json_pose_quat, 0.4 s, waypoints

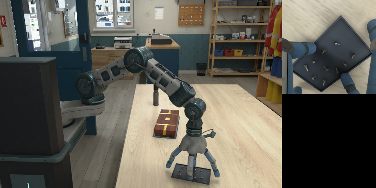R -46 -590 789, 0 0 -100, -97 26 0, 72, tips 0 -45 157, 97 0 156, 0 46 158, -97 0 156. Base. Camera -907 -449 1374, 95 7 -30, 7 -100 -1
{"arm": {"position": [-0.046, -0.590, 0.789], "rotation": [0.000, 0.609, -0.793, 0.003], "gripper": 0.072, "thumb": [0.000, -0.045, 0.157], "index": [0.097, 0.000, 0.156], "middle": [0.000, 0.046, 0.158], "ring": [-0.097, 0.000, 0.156]}, "base": [0.000, 0.000, 0.000]}

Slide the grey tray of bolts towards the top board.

{"arm": {"position": [0.078, -0.499, 0.793], "rotation": [-0.004, 0.654, -0.756, 0.002], "gripper": 0.057, "thumb": [0.000, -0.014, 0.145], "index": [0.098, 0.000, 0.155], "middle": [0.000, -0.001, 0.135]}}
